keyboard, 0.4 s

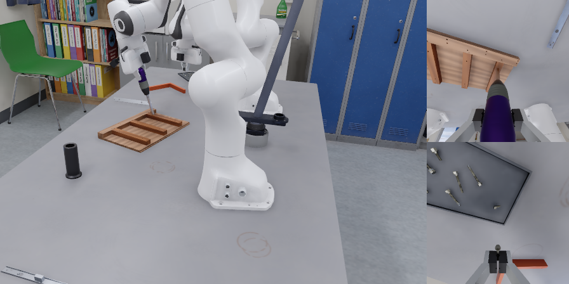R -121 564 2032, -2 99 -14, 73 -8 -68, 2. L -261 445 1481, 28 96 -2, 19 -4 98, 35. Camera 632, 2 44 90, 100 -5 0

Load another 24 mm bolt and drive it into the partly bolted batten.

R> a19 r11 s76 k14 e22 l4 L> a11 r6 w1 l4 x35
